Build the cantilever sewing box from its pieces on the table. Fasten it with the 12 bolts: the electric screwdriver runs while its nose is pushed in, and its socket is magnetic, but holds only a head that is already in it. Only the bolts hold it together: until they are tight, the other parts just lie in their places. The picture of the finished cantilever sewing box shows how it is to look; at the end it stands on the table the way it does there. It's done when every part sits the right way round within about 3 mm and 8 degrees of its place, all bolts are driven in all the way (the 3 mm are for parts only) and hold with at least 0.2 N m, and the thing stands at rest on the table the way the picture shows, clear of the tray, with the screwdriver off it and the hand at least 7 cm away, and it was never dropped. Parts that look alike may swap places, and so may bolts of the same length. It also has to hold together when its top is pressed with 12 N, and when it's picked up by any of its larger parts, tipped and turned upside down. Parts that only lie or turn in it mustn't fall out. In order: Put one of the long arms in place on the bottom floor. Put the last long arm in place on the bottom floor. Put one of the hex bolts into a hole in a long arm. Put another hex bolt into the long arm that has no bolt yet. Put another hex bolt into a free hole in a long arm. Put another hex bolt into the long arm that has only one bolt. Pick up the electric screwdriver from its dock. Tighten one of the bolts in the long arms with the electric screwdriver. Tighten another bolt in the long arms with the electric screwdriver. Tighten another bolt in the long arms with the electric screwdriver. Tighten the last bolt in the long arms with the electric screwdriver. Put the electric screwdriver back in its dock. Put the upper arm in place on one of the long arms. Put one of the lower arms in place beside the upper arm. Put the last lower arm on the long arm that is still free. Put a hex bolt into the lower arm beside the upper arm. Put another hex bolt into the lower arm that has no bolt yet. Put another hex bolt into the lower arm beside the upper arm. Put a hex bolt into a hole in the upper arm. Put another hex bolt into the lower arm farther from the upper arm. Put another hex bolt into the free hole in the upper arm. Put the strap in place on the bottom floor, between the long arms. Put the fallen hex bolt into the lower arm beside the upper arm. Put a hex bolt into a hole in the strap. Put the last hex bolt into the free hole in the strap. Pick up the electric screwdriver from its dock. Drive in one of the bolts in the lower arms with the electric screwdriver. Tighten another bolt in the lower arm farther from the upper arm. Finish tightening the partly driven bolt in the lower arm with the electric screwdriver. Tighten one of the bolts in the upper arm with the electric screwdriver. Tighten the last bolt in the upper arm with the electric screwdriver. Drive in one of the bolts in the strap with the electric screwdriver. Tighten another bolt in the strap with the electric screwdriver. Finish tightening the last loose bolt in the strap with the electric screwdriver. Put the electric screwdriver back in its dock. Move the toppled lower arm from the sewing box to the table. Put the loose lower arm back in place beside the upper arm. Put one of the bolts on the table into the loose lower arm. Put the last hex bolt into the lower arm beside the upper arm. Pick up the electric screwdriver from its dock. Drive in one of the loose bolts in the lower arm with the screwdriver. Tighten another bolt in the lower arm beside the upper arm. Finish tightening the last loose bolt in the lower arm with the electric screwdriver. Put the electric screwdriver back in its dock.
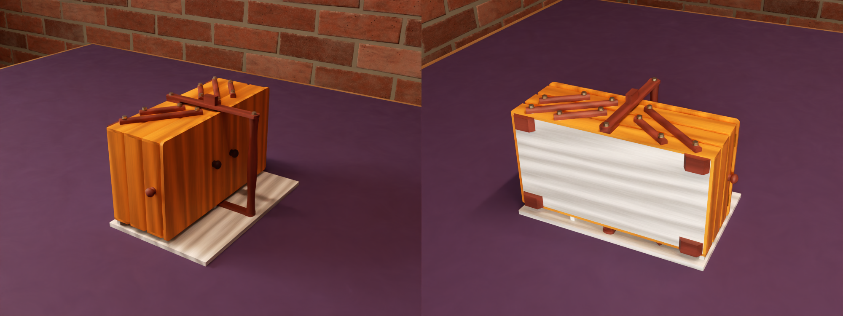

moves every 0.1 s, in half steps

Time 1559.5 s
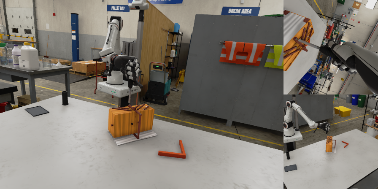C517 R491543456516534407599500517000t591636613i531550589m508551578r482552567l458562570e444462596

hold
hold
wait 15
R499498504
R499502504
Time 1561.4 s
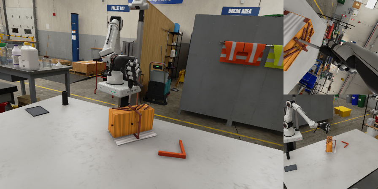C517 R491544456516534407599500517000t591636613i531550589m508551578r482552567l458562570e444462596

R499506502
R500506500
R499506502
R499504504
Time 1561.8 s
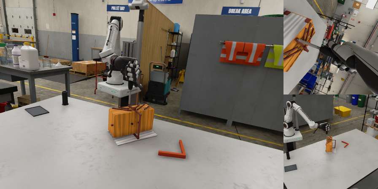C517 R491545456516534407599500517000t591636613i531550589m508551578r482552567l458562570e444462595

R499504502
R500508500
R501512498
R498512499
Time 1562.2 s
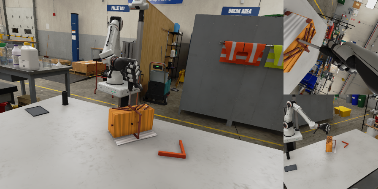C517 R491547456516534407599500517000t591636613i531550589m508551578r482552567l458562570e444463593

R498508499
hold
R499506502
hold
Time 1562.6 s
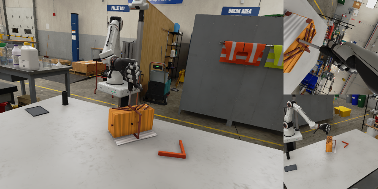C517 R491548455516536408599500517000t591636613i531550589m508551578r482552567l458562570e444463593

hold
hold
hold
R499506502
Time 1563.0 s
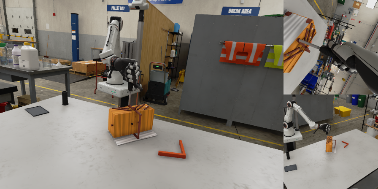C517 R491548455516535408599500517000t591636613i531550589m508551578r482552567l458562570e444463593

R499510502
R499512502
R499512502
hold
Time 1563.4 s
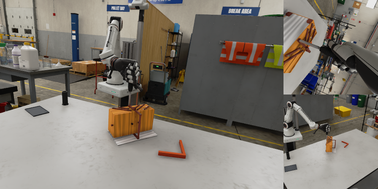C517 R491548455516536408599500517000t591636613i531550589m508551578r482552567l458562570e444463592

hold
hold
hold
hold
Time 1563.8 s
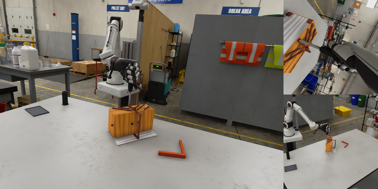C517 R491549455516536408599500517000t591636613i531550589m508551578r482552567l458562570e444463592

hold
R498510501
hold
hold
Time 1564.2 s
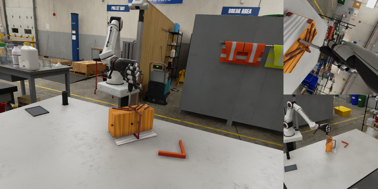C517 R491549455516536408599500517000t591636613i531550589m508551578r482552567l458562570e444463592

hold
hold
hold
R497510503
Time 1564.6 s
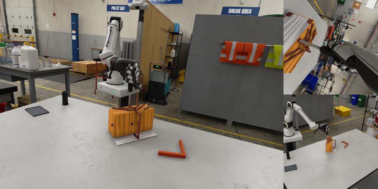C517 R491549455516536408599500517000t591636613i531550589m508551578r482552567l458562570e444463592

hold
hold
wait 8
R499506504
R498496508
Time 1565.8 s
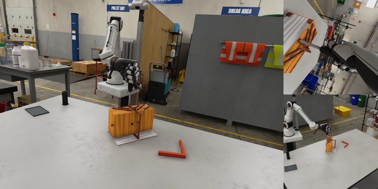C517 R491549455516536408599500517000t591636613i531550589m508551578r482552567l458562570e444463592

R499490510
hold
R499498504
hold
